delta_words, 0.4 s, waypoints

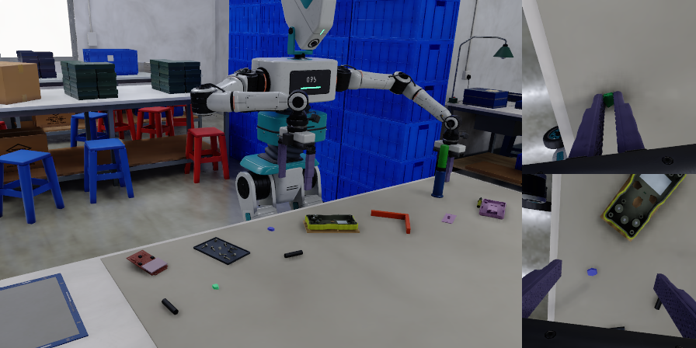R 121 464 1389, 0 100 1, 55 0 -84, 128. L 852 625 1945, 0 100 0, 53 0 -85, 14. Base. Camera 1401, 1 31 95, 100 -3 0

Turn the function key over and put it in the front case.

R right 30 down 5 away 20 tipaway 7 tipright 11 close 37 L left 19 up 24 near 8 tipnear 2 ccw 2 tipleft 2 close 2
